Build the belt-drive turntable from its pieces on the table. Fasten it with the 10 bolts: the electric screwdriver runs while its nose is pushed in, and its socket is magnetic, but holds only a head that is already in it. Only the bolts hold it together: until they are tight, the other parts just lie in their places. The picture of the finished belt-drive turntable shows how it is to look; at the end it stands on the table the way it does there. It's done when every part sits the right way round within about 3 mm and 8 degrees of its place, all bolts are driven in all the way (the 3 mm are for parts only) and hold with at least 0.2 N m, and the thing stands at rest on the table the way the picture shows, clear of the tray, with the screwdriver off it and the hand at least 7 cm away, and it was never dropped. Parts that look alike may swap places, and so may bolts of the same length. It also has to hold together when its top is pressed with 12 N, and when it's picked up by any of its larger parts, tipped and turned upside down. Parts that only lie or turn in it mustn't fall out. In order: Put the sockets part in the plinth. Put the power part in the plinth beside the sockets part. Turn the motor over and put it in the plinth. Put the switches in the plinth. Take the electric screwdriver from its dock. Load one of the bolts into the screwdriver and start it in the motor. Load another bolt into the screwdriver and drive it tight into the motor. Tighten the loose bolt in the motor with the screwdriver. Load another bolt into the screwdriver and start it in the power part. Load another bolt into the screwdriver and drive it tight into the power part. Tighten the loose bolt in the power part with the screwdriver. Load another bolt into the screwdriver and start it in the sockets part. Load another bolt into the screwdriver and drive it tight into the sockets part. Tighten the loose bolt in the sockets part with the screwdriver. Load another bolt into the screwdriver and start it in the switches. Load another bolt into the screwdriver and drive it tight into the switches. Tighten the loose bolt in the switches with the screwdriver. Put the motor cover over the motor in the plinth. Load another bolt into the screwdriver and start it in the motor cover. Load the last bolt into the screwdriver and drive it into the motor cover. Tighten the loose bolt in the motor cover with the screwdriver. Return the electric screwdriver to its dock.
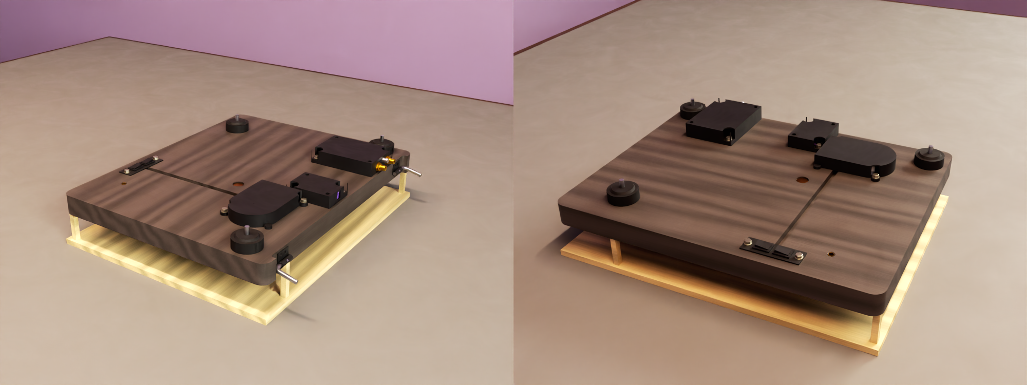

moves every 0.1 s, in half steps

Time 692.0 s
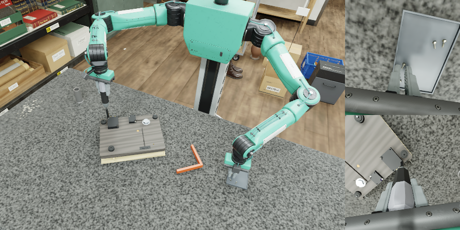C544 R430691480500600500405500532032e415644572 L586749408499600498596500472009e660668461

hold
L500498502
hold
hold
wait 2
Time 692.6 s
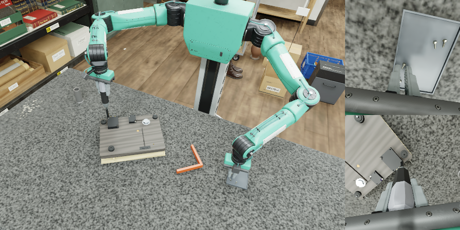C544 R430691480500600500405500532032e415644572 L586749408500600498596500472009e660668461

hold
hold
hold
hold
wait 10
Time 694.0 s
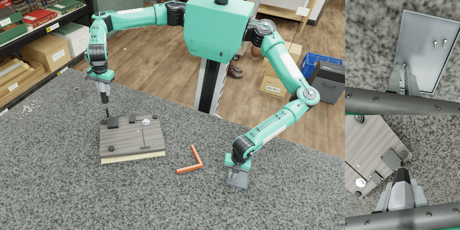C544 R430691480500600500405500532032e415644572 L586749408499600498596500472009e660668461

hold
hold
hold
hold
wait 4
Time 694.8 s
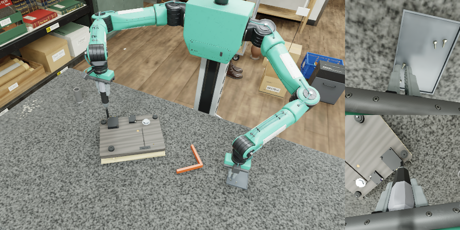C544 R430691480500600500405500532032e415644572 L586749408499600498596500472009e660668461

hold
hold
hold
hold
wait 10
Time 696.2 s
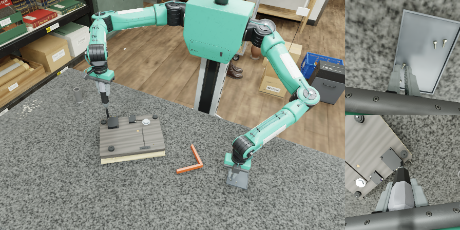C544 R430691480500600500405500532032e415644572 L586749408499600498596500472009e660668461

hold
hold
hold
hold
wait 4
